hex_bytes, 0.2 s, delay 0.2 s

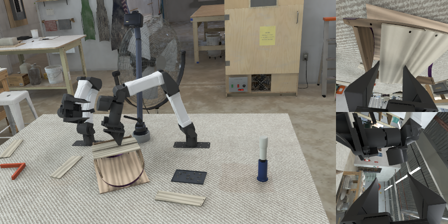R -434 557 1493, 69 -31 -65, 10 -86 51, 75. L -302 722 1466, -31 94 -13, 30 -3 -95, 61. Camera 852, -3 37 93, 100 8 0

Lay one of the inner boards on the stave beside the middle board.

80080080080080080000A8048078048008008003C6
